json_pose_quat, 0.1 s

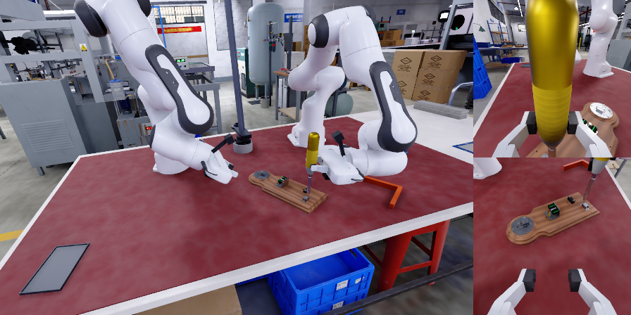R 400 -160 121, 0 82 -57, 100 0 0, 40. L 510 79 150, -26 -96 4, -97 26 1, 33. Camera 1099 -320 519, -87 22 -44, 28 96 -6
{"right": {"position": [0.400, -0.160, 0.121], "rotation": [0.327, -0.629, -0.626, -0.325], "gripper": 0.040}, "left": {"position": [0.510, 0.079, 0.150], "rotation": [0.575, 0.422, -0.548, 0.437], "gripper": 0.033}}

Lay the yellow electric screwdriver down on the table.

{"left": {"position": [0.510, 0.080, 0.158], "gripper": 0.000}}
